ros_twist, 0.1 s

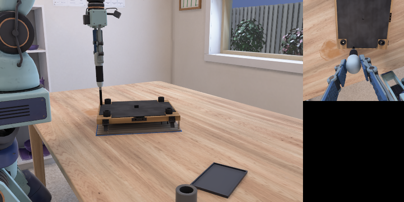R 376 284 267, 0 1 -100, -13 -99 -1, 35. Base. Camera -43 -867 375, 48 84 -24, 87 -50 -1

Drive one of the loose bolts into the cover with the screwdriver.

twist: {linear: {x: 0.013, y: -0.001, z: -0.006}, angular: {x: 0.00, y: 0.00, z: 0.00}}
gripper: {position: 0.025}
cmd_vel: {linear: {x: 0.000, y: 0.000}, angular: {z: 0.00}}
